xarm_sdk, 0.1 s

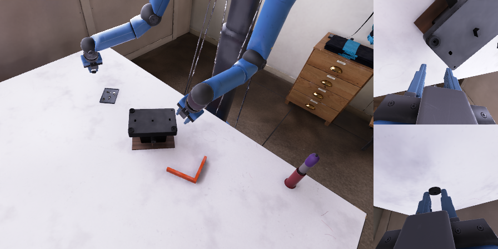R 434 -537 58, -16 -44 -88, 94 -34 0, 24. L 409 103 141, -13 -41 -90, 0 -91 41, 40. Base. Camera 935 494 835, -54 -38 -75, -65 75 9
right.set_servo_cartesian([434.3, -536.7, 58.1, 179.8, 28.0, 69.7])
right.set_gripper_position(215)
left.set_servo_cartesian([409.1, 102.8, 141.2, 155.5, 7.0, -2.9])
left.set_gripper_position(362)
base.move(0.0, 0.0, 0.0)

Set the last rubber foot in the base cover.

right.set_servo_cartesian([448.5, -492.4, 65.2, 181.3, 19.9, 67.6])
right.set_gripper_position(0)
left.set_servo_cartesian([418.1, 79.6, 150.3, 141.2, 12.4, 1.0])
base.move(0.0, -0.1, 0.0)
